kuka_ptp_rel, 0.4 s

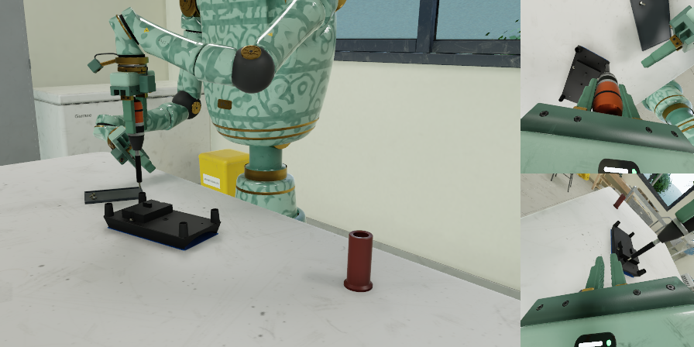R joints 6 8 -10 88 109 -97 69, 364 -38 93, -2 95 -32, 61 27 74, 13. L joints 59 15 -62 97 110 -140 62, 435 49 209, -1 0 -100, -86 -50 0, 36. Torso joints 389. Base. Camera 968 1070 395, -64 -72 -25, -75 66 0

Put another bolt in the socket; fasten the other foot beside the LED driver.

R: PTP_REL {A1 1.26, A2 0.20, A3 0.82, A4 4.86, A5 -9.45, A6 -4.11, A7 -29.31}
L: PTP_REL {A1 -0.11, A2 0.03, A3 0.03, A4 -0.08, A5 -0.27, A6 0.17, A7 -0.27}
L: GRIP(26.7)
